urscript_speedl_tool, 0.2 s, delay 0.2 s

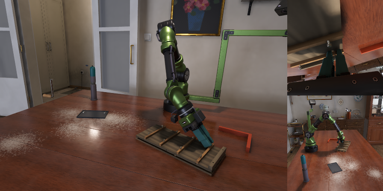R 245 333 568, 57 74 -37, 65 -13 75, 11. Camera 371, 1 27 96, 100 -3 0

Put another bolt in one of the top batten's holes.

speedl(in_tool([-0.010, 0.001, -0.020, 0.00, 0.00, 0.00]), a=5)
rq_move(226)
